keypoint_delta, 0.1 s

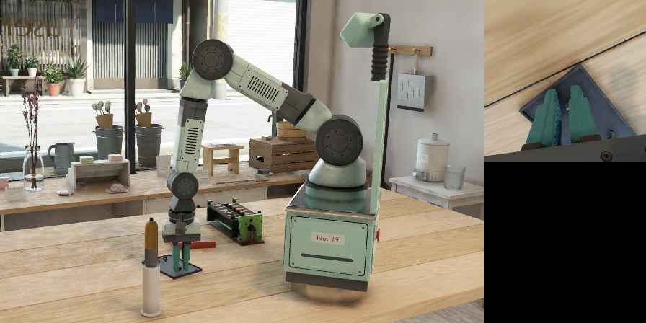R -144 599 1565, 0 100 0, -97 0 -25, 15. Camera 623, 1 20 98, 100 -3 0

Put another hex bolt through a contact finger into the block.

R499502501501500500501500500
